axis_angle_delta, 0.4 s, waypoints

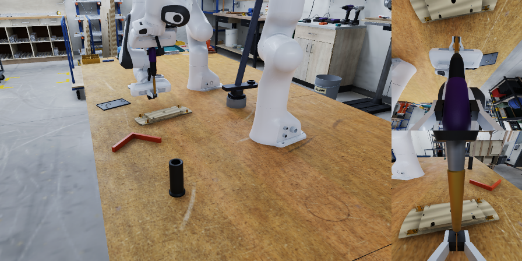R 400 -90 78, -4 96 -26, 100 4 0, 2. L 399 -78 284, 4 -45 -89, 100 8 0, 34. Camera 692 1173 509, -33 -84 -44, -93 37 0

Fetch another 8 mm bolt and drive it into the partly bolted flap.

right position: 0.0 0.0 0.0; gripper: 0.0
left position: -0.1 0.1 -0.2; rotation: 0.52 -0.85 -0.05 0.1; gripper: 0.0
